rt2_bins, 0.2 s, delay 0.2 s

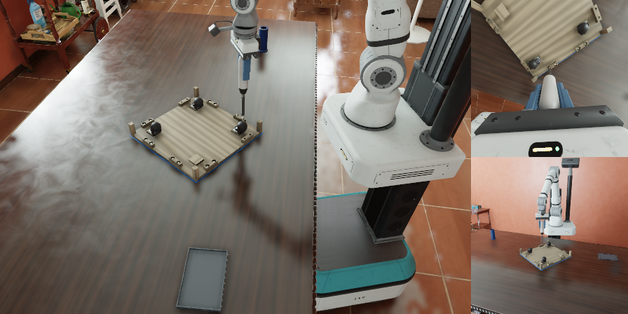R 417 -148 196, 0 0 -100, 15 -99 0, 30. Base. Camera 612 829 776, -13 -72 -68, -99 17 0

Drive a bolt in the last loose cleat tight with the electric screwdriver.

0 128 128 128 128 128 128 255 128 128 128
